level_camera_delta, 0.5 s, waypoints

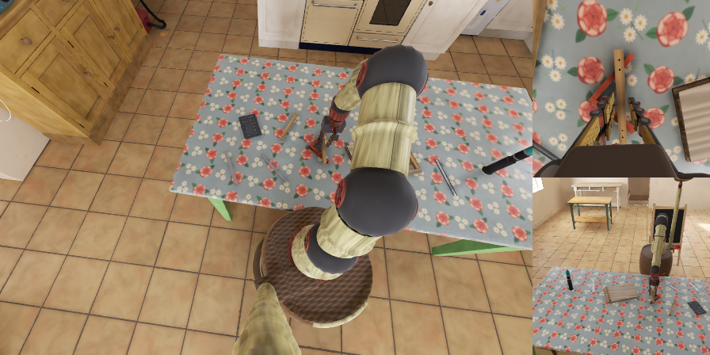R 289 875 572, 0 100 1, 100 0 -4, 28. Base. Camera 1683, 0 91 40, 100 0 0

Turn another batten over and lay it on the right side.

R499505500500500500500 B500500500
